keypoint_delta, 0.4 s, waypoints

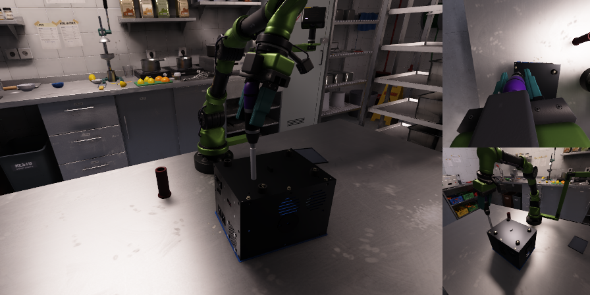R 54 159 484, -32 92 -21, -53 2 85, 35. Camera 524, -1 42 91, 100 3 0

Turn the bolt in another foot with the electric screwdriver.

R492498511502501515530499449
